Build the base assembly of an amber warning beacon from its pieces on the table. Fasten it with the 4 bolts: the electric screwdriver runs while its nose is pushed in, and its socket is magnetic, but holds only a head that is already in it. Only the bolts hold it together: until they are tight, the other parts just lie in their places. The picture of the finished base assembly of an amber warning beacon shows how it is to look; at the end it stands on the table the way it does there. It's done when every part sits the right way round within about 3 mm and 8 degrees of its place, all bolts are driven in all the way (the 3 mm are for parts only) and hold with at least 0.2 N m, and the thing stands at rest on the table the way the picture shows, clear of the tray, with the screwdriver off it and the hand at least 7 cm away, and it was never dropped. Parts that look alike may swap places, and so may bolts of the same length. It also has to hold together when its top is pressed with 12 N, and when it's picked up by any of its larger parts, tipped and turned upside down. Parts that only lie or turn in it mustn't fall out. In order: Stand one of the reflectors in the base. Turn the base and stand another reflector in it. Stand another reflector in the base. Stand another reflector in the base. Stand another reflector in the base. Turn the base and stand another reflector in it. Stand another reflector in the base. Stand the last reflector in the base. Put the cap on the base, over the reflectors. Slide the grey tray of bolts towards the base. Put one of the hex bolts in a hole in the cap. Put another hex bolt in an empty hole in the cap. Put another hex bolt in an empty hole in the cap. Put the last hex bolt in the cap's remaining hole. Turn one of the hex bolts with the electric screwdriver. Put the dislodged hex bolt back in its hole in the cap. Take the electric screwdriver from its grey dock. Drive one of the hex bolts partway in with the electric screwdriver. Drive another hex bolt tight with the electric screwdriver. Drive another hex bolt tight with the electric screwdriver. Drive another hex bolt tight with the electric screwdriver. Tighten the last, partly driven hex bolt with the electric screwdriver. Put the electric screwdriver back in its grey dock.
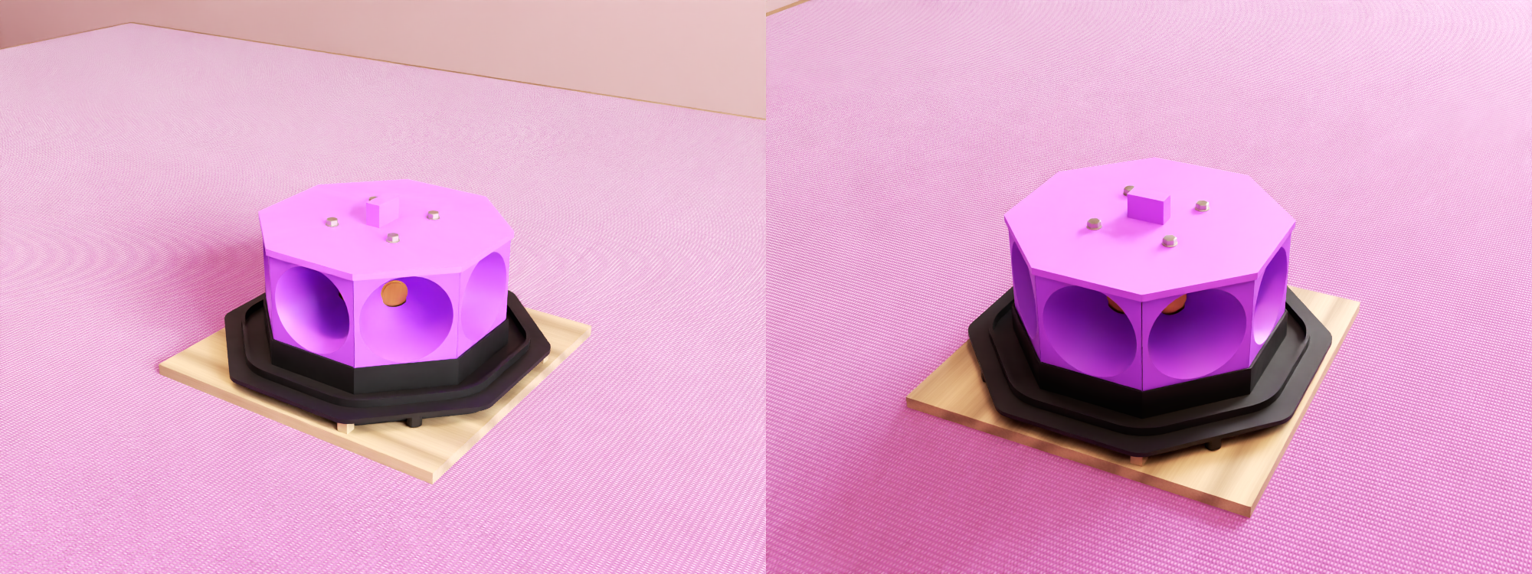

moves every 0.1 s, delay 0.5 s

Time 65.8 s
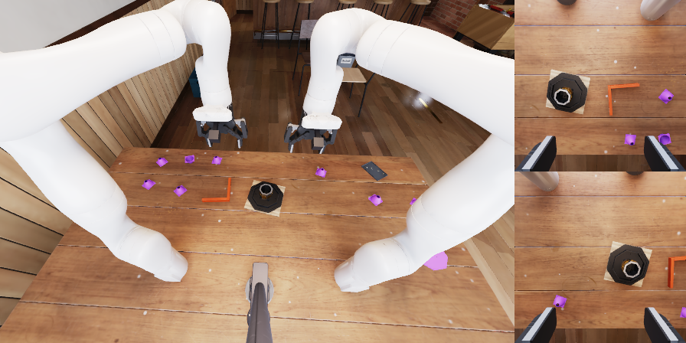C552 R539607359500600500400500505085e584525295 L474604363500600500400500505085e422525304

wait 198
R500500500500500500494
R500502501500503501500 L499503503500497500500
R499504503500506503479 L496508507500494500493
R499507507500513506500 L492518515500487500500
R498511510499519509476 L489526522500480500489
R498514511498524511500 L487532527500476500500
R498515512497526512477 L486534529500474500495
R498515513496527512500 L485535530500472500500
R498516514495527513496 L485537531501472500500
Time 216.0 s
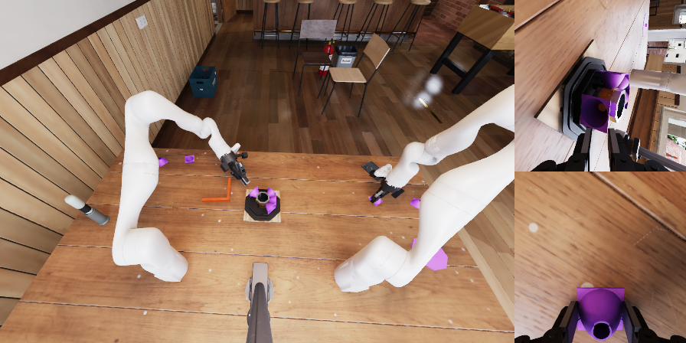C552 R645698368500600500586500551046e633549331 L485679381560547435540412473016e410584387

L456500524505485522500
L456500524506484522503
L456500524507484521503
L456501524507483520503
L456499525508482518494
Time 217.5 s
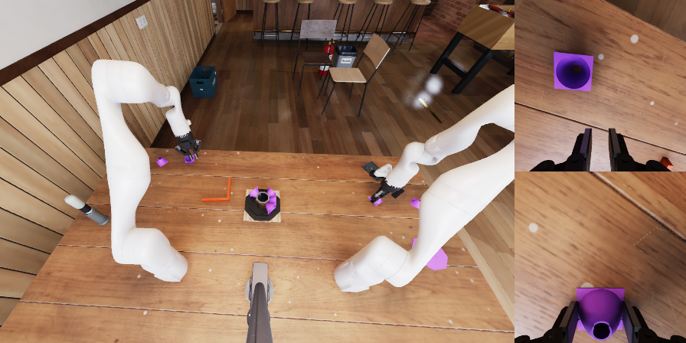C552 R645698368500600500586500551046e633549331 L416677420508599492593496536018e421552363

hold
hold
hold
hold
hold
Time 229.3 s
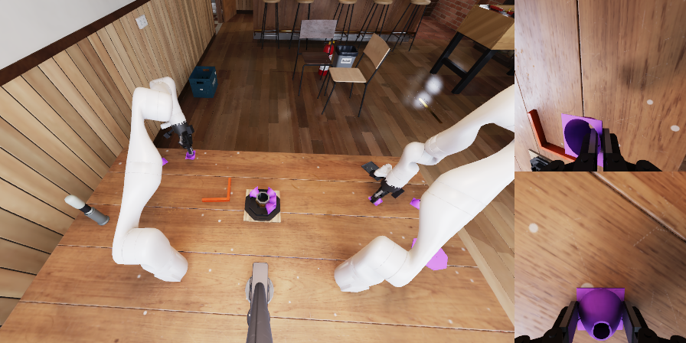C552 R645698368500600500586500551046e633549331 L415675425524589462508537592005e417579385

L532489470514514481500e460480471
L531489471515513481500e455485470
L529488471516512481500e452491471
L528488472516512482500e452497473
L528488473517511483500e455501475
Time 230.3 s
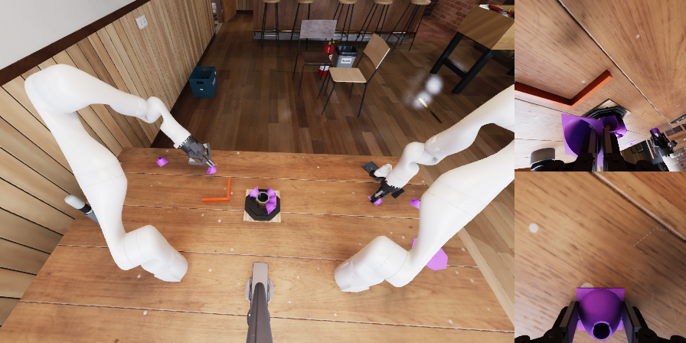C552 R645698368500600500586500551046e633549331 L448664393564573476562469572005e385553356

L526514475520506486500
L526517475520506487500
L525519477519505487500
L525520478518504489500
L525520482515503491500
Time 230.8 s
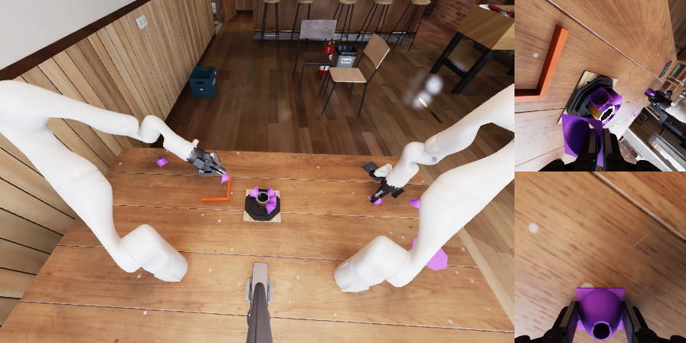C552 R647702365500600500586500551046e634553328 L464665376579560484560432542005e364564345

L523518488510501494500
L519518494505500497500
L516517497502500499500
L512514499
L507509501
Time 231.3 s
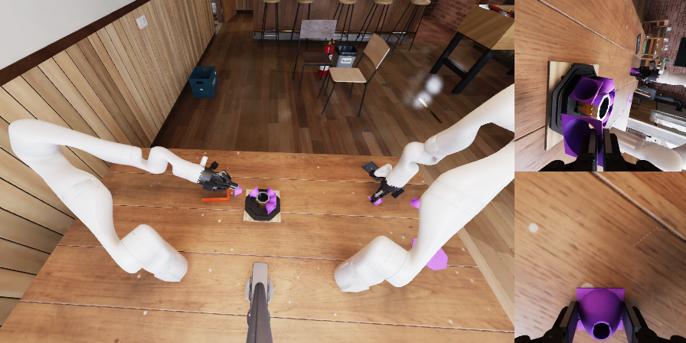C552 R645698368500600500586500551046e633549331 L477671365589544492545411508005e343592353

L504505501
hold
hold
hold
hold
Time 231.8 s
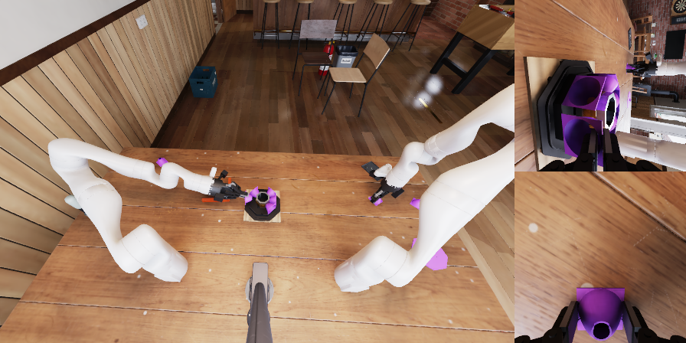C552 R645698368500600500586500551046e633549331 L487679362592539495539408498005e342615361

hold
hold
hold
hold
hold
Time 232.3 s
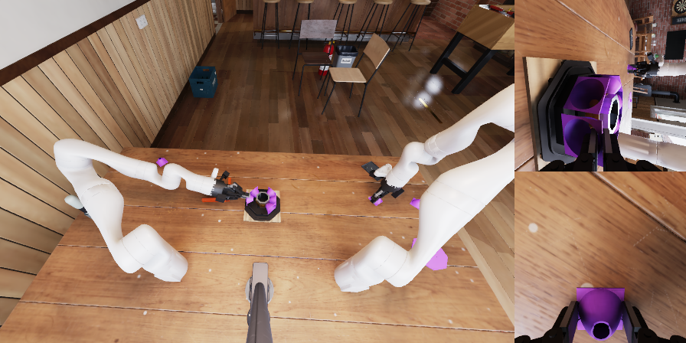C552 R645698368500600500586500551046e633549331 L488680362592539496539408498005e343616363

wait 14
L501501500501501499500
L502502499502502498500
L503502499502501498500
L504502500
L504502500
L504502500
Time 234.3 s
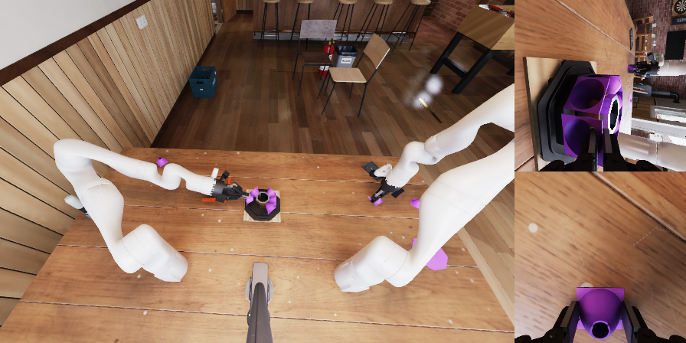C552 R645698368500600500586500551045e633549331 L488680362592539496539408498005e343616363

L502502500
L502501500
hold
L502500499
L501501500
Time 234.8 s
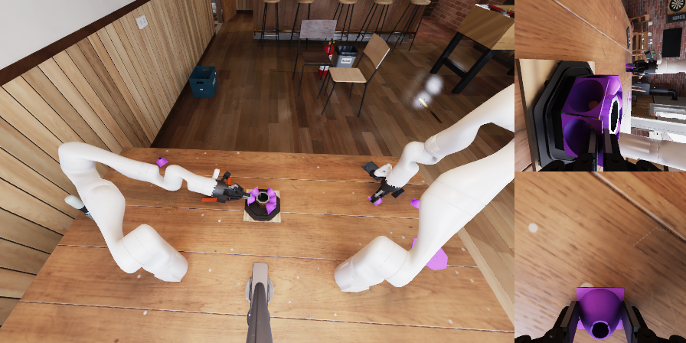C552 R645698368500600500586500551045e633549331 L489681362593537495537407495005e343620364

L501501500
L500501500
L500501500
L500501500
L500502500
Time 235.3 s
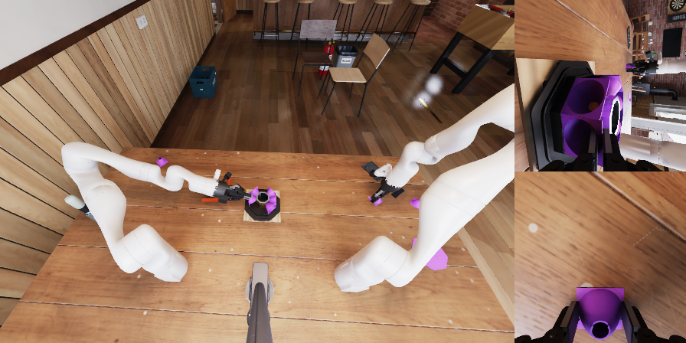C552 R645698368500600500586500551045e633549331 L490682362593537495537407495005e344621365

hold
L501501500500500501500
L501500500500500502500
L501500500500500502500
hold
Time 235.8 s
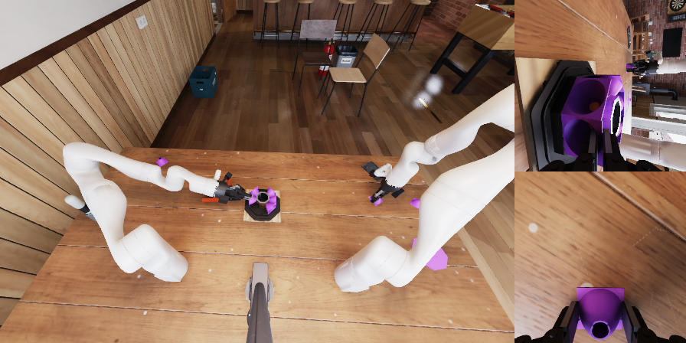C552 R645698368500600500586500551045e633549331 L491682362593537495537407495005e344622365

L501500500500500501500
hold
hold
hold
hold
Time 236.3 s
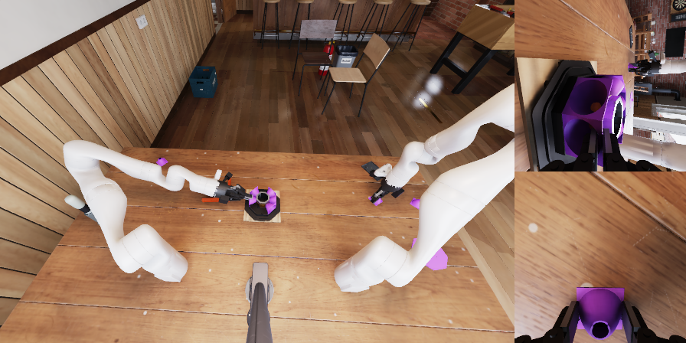C552 R645698368500600500586500551045e633549331 L491683362592539495539408495005e345620366

hold
hold
hold
hold
hold
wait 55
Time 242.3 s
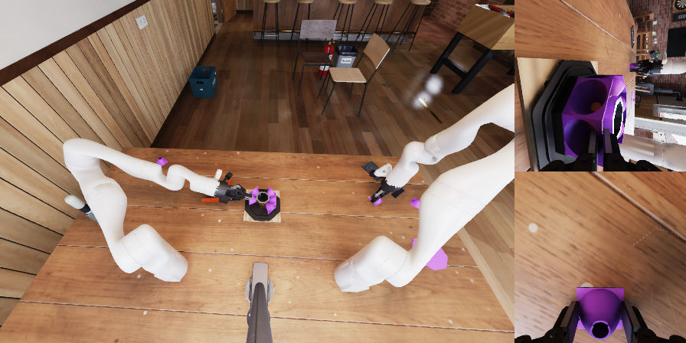C552 R645698368500600500586500551045e633549331 L491683362591540495540408495005e346619366

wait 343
L500500500500500500514
L500500500500500500510
hold
hold
hold
L499500500
L497499500
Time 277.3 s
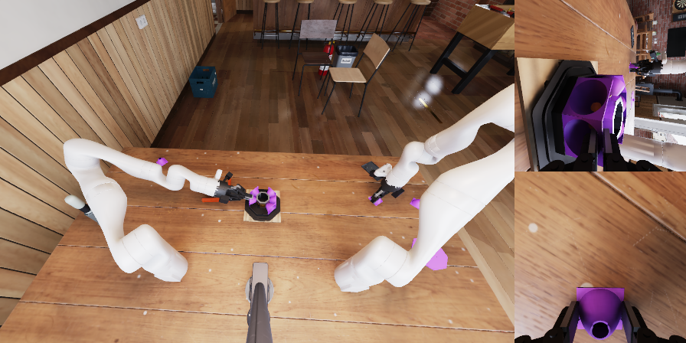C552 R645698368500600500586500551045e633549331 L491683361592540495540408495009e346619366

L493498500
L489496500
L484493502500500500505
L483490508501501502517
L488490517504502506500
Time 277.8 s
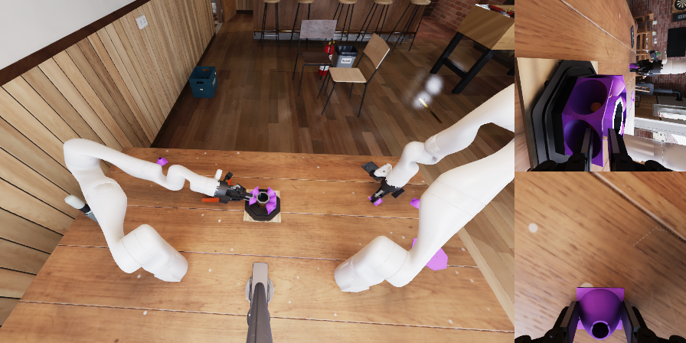C552 R645698368500600500586500551045e633549331 L491683361592540495540408495016e346619366

L497491527507504511522
L508493535509506515500
L515493535511508519518
L519492523512509521500
L519490509512510521500
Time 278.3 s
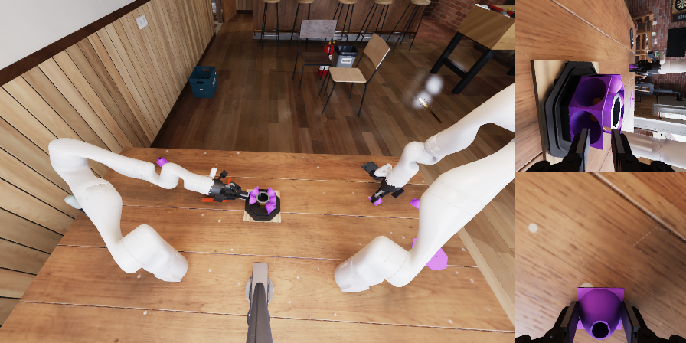C552 R645698368500600500586500551045e633549331 L485680363591541495541409495034e342611361

L517491495511510521500
L515492487510510521500
L514493484509510520500
L512493486508510518500
L512493485507510517500
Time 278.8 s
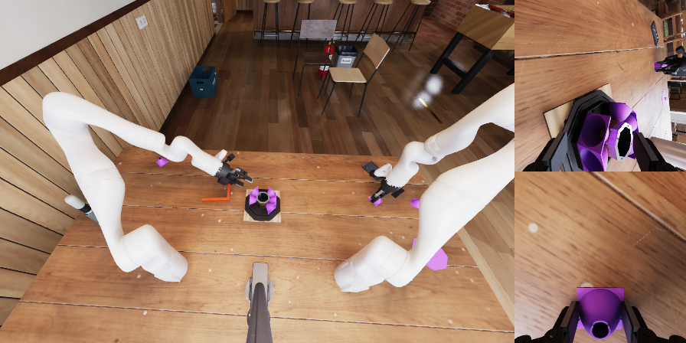C552 R645698368500600500586500551045e633549331 L488676378575566495563426474067e371572366

L512493486506510518500
L512492485505511518500
L512493485505511518500
L513496483504512520500
L513499483503512521500
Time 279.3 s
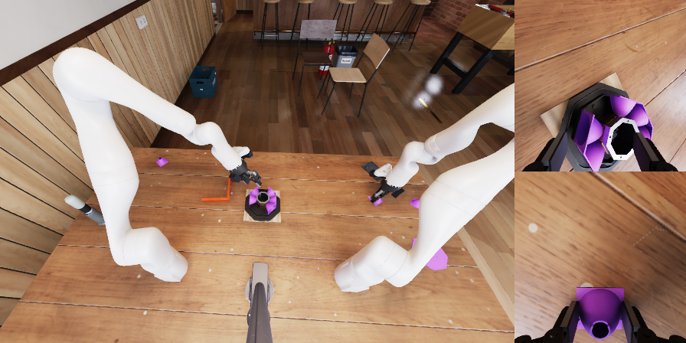C552 R645698368500600500586500551045e633549331 L496672372547588496576457451067e414542350

L510505488503510516500
L506513493502506510500
L502515497500502505500
L501511499500501502500
L500505500
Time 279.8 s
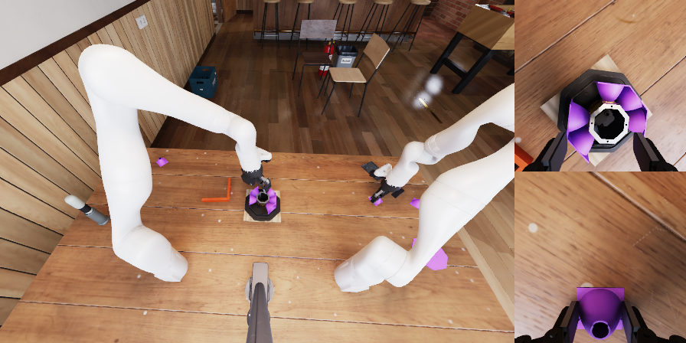C552 R645698368500600500586500551045e633549331 L503668364517598498573486433067e440536336

hold
hold
hold
hold
hold
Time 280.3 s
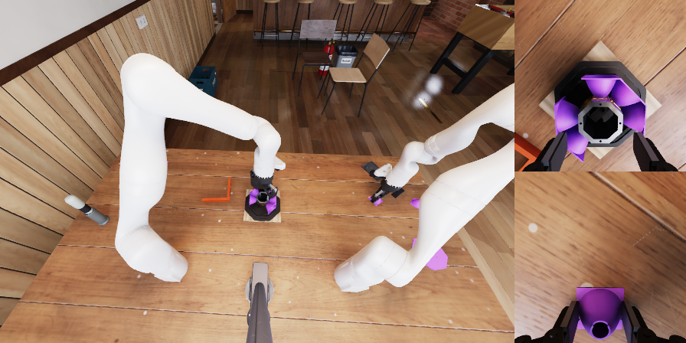C552 R645698368500600500586500551045e633549331 L506672361501600500567500426067e453540336

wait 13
L500502500
L500503500
L500507500
L500510500
L500513499
L501512499
L501511500
L500509501
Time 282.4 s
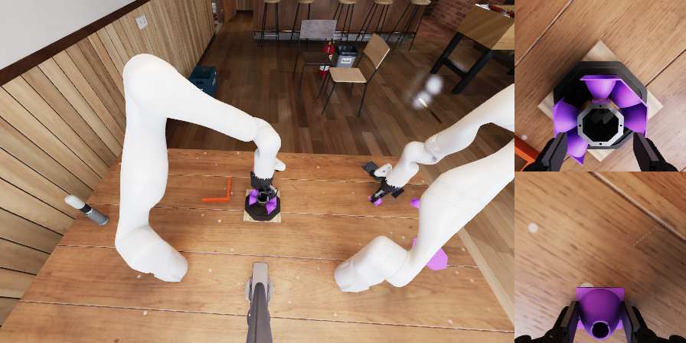C552 R645698368500600500586500551045e633549331 L506673361501600500567500426067e453540337

L500506500
L500504499
hold
hold
L500500500500500500460
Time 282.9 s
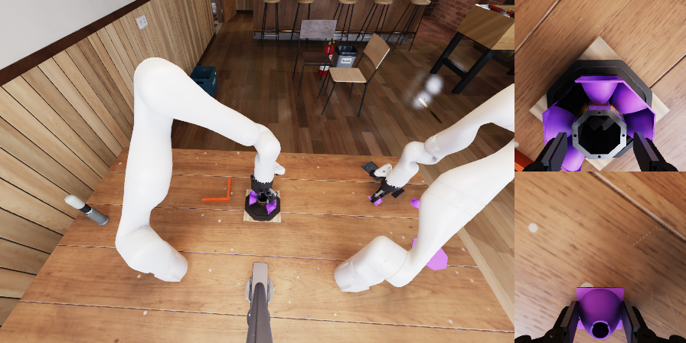C552 R645698368500600500586500551045e633549331 L506679361501600500567500426067e456542339

L500500500500500500460
L500500500500500500460
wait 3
L500501500500500500490
L500500501500500500490
L500500501500500500490
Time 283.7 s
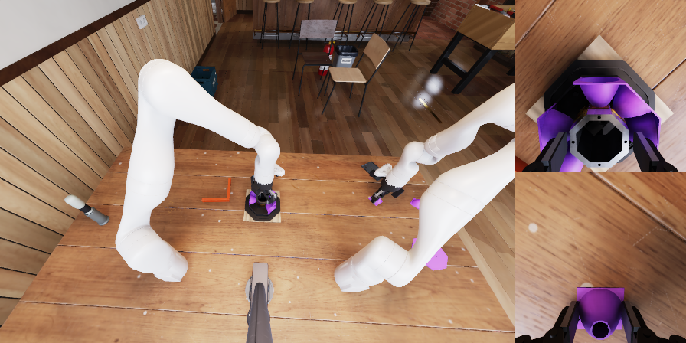C552 R645698368500600500586500551045e633549331 L507681361501600500567500426067e457543340

hold
hold
hold
hold
hold
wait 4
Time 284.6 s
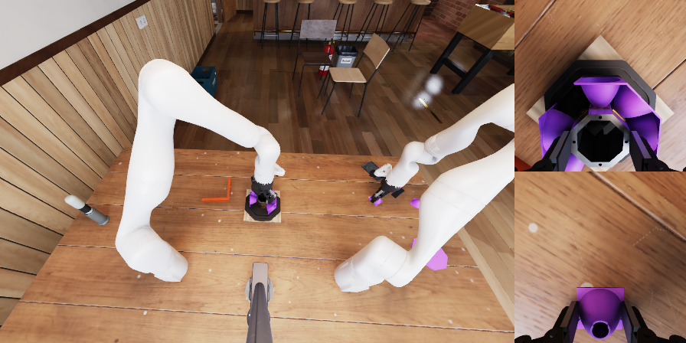C552 R645698368500600500586500551045e633549331 L507681361501600500567500425058e457543340

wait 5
L500500499500501500500
L500500499500505500500
L500500500500509500500
L500500500500514500500
L500499501500519500500
L500499500500523500500
L499500500500525500500
L500499500500527501500
L500499501500528500500
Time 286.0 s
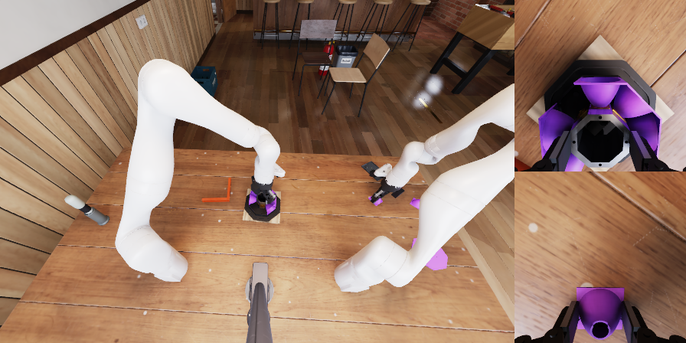C552 R645698368500600500586500551045e633549331 L506681361501600500560500420058e457543340

L501499501500528500500
L500499501501528500500
L501499500500528500500e492505512
L499499501500527500500
L500499501500527500500
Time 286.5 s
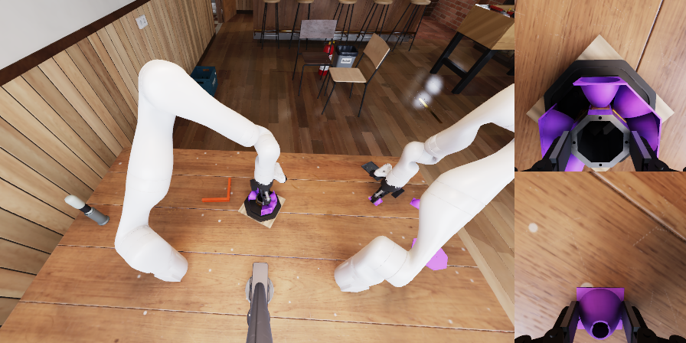C552 R645698368500600500586500551045e633549331 L506681361500600500521500402058e454545345

L501499500500527500500
L500499500500526500500
L500499500500524500500
L500499499500521500500
L501499500500517500500
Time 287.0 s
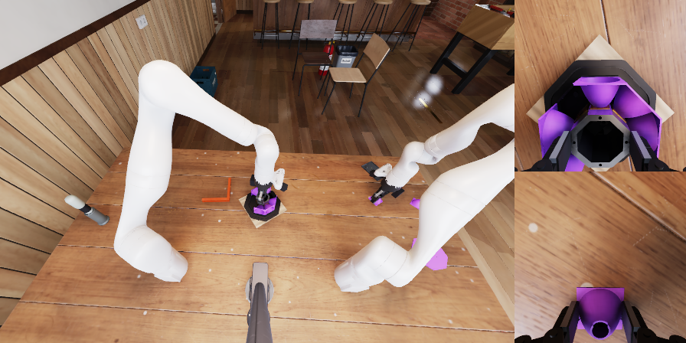C552 R645698368500600500586500551045e633549331 L506681361500600500470500405058e450547350

L500499500500512500500
L500499500500507500500
L500499499500504500500
hold
hold
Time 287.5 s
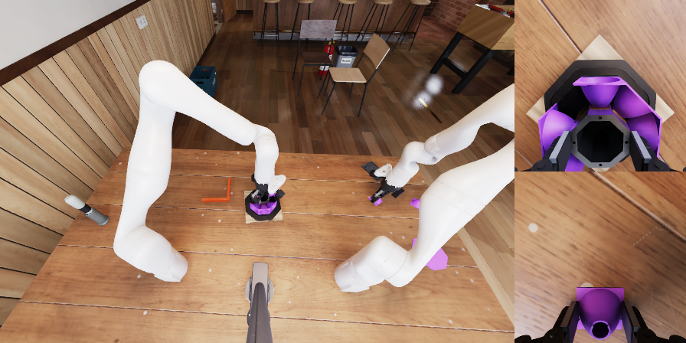C552 R645698368500600500586500551045e633549331 L507681361500600500433500426058e448549355

hold
hold
hold
hold
hold
hold
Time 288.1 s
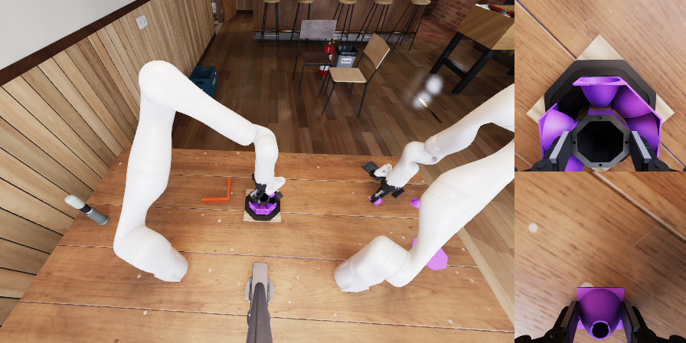C552 R645698368500600500586500551045e633549331 L507681361500600500426500433058e447550356

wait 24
L500499500500500500515
L500499500500500500510
hold
hold
hold
L500501500
R499501499 L500500500
R499498499 L500499500
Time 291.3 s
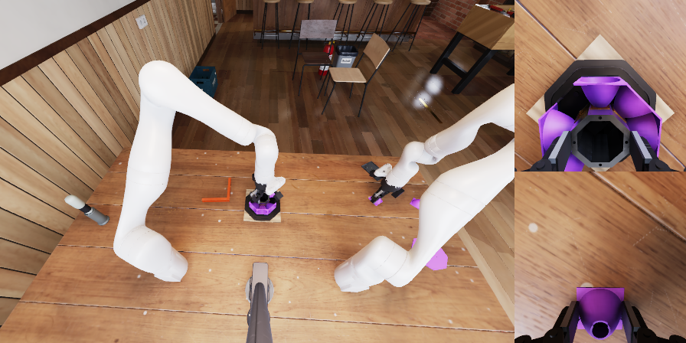C552 R645698368500600500586500551045e633549331 L507681361500600500426500433068e447550356

R499491500 L500495500
R499481501500501501500 L500489500
R495475502500503502500 L500482501500500499497
R484476503500507505500 L499477501500498499500
R472480506500513508500 L498475503499494497485
R462485508499519512500 L497480506498489493500
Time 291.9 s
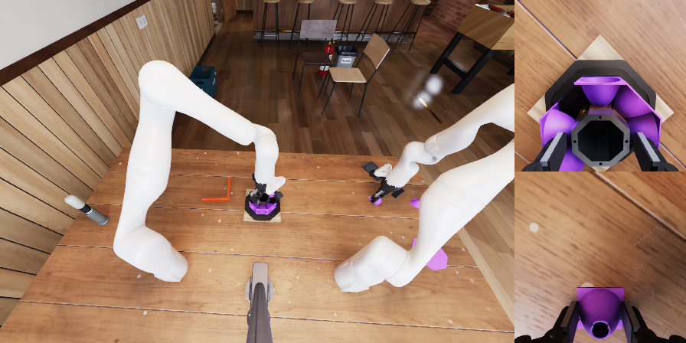C552 R645698367500600500586500551045e633549331 L507680361500600500426500433068e447550356

R455489510497523514500 L496488510498483490485
R450491511496524516500 L495494511496478487500
R449492511495524516500 L494496513495475485486
R449492510494524516500 L493497514493474485500
R449491509493524517500 L494496513492475485496
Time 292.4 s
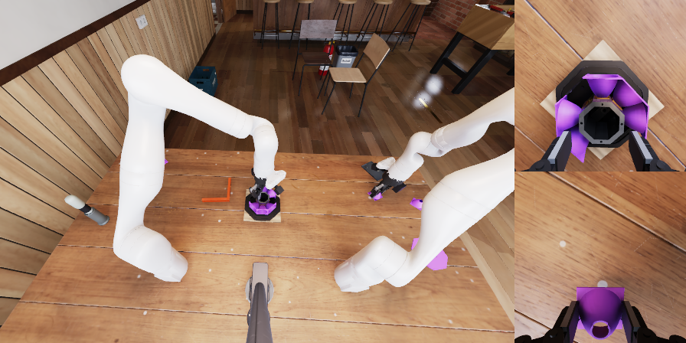C552 R639687369493600500591506541045e629543325 L506671361502600500428502430052e441545352

R449491509491523517500 L493497514491476485500
R450491510490522517500 L493497514489476484500
R449491511489522516500 L494497513488476484500
R450491511487521516500 L494497513487477485500
R450491510486520517500 L493497512485479485500
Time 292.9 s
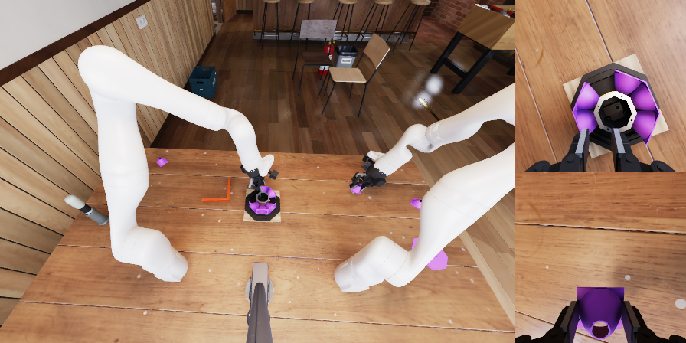C552 R614682374468595501595532498045e628544326 L504667367525597498462508408023e425541349

R451492510486520517500 L493497513484479485500
R450492510485519517500 L493497513483480485500
R449492509483518517500 L494497514481481485500
R449491509482517516500e507519520 L493497514480482485500
R450491509481516516500 L494497513480482485500
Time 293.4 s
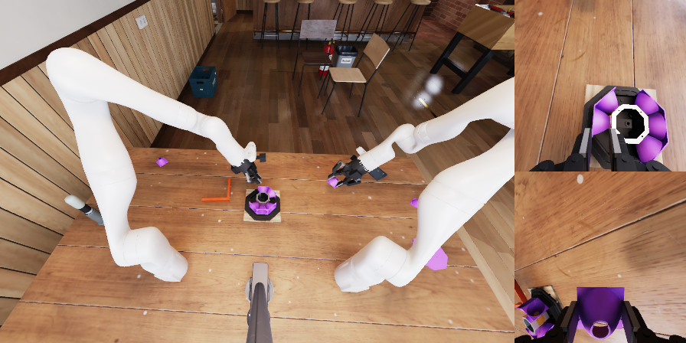C552 R587676380443582502573552455045e629547332 L501665374551586498506494400018e405545353

R450490510480515517500 L494497513479483485500
R450490511480514517500 L494497512478485485500
R450491511479512517500 L493496513478487485500
R451492510479511516500 L493496513477488485500
R452492509480510515500 L493497513476489485500
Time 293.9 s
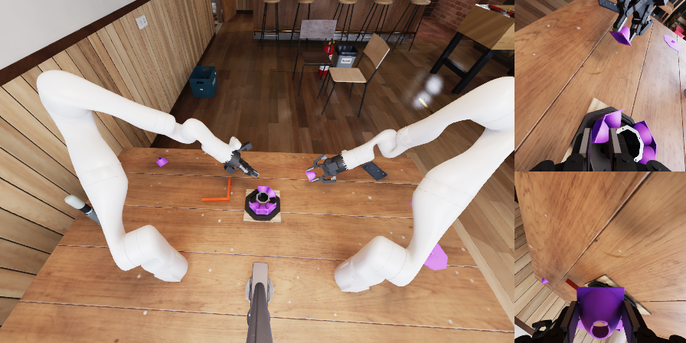C552 R561672385422563504536549421045e631555341 L497663381573568495534458416018e379562362

R455494508482508513500 L494497513476490485500
R461498506487505510500 L494496513475491486500
R468502503493503506500 L497497512477493487500
R473505501497501502500 L503499509482495490500
R479506501 L510502505488498493500
